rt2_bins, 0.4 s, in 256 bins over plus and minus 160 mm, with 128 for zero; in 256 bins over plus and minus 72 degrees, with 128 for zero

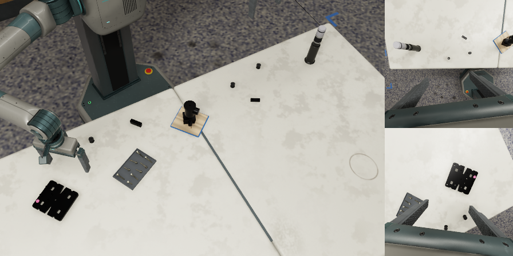R 583 -496 899, -1 1 -100, -76 -65 0, 128. L 518 426 1074, 0 0 -100, 0 -100 0, 128. Base. Camera 1322 -527 2128, -42 32 -85, 59 81 1

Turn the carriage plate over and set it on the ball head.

0 140 71 90 128 128 111 0 128 128 128 128 128 128 0 128 128 128
